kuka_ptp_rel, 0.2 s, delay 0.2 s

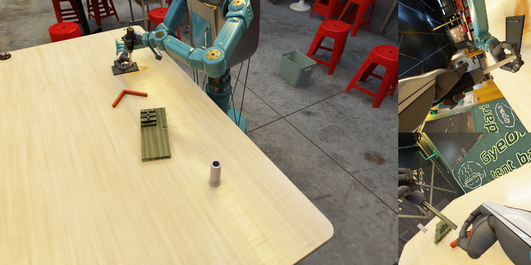R joints 35 6 -5 69 86 -71 2, 545 -46 95, -34 92 -19, 94 34 -3, 0, tips 19 39 106, 19 51 108, 7 45 63. L joints 75 38 -78 113 3 -25 2, 583 -3 255, 92 -23 -32, 15 95 -26, 0, tips 68 -95 78, 21 -31 72, 5 -29 62. Torso joints 255. Base. Camera 839 1181 833, -36 -61 -71, -87 50 1

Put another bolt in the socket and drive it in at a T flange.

L: PTP_REL {A1 -10.07, A2 -0.01, A3 8.64, A4 0.28, A5 -6.78, A6 4.79, A7 2.03}
